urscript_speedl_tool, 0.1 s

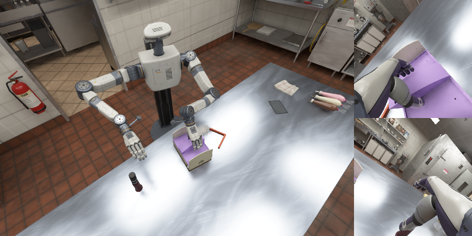R -255 847 492, 33 82 -47, 46 -57 -68, 96, tips 15 -12 123, 21 106 124, 4 106 125, -13 107 121, -28 104 102. L 36 955 614, 0 100 1, -40 -1 92, 76, tips 15 -1 124, 21 -93 125, 4 -92 125, -13 -93 122, -28 -93 108. Base. Camera 1075, -5 75 66, 100 7 0

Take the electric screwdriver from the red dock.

speedl(in_tool([0.000, 0.000, 0.000, 0.00, 0.00, 0.00]), a=5) # right
rq_move(0) # right
set_thumb([0.000, 0.000, 0.000]) # right
set_index([0.000, 0.000, 0.000]) # right
set_middle([0.000, 0.000, 0.000]) # right
set_ring([0.000, 0.000, 0.000]) # right
set_little([0.000, 0.000, 0.000]) # right
speedl(in_tool([0.000, 0.005, -0.025, 0.00, 0.00, 0.00]), a=5) # left
rq_move(51) # left
set_thumb([0.000, 0.000, 0.000]) # left
set_index([0.000, 0.000, 0.000]) # left
set_middle([0.000, 0.000, 0.000]) # left
set_ring([0.000, 0.000, 0.000]) # left
set_little([0.000, 0.000, 0.000]) # left
set_base([0.000, 0.000, 0.00])
